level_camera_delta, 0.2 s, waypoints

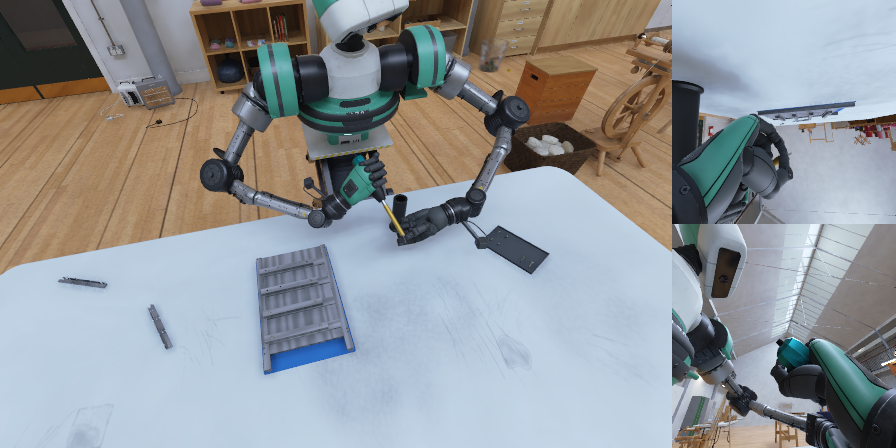R 101 480 694, 80 -1 60, 23 -92 -32, 0, tips 36 65 102, 20 36 71, 5 34 70, -9 30 67, -20 29 66. L 132 578 518, -73 -38 -57, 58 -78 -22, 0, tips 18 -39 106, 19 -52 108, 7 -45 63, -10 -43 56, -22 -42 51. Base. Camera 694, -4 71 70, 100 5 0

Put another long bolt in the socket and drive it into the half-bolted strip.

R500500500499500500500t498505497i502509483m500511487r499511485l499511481 L499498501500500500501t500494497i501506496m500500500r500500500l500500501 B500500500
